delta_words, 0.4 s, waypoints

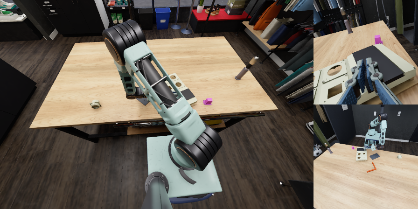R 114 580 422, 95 27 17, 18 0 -98, 5. Base. Camera 1429, 0 87 50, 100 0 0

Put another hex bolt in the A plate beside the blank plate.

R right 28 up 9 away 67 tipnear 7 ccw 7 tipleft 26 open 1 B500500500
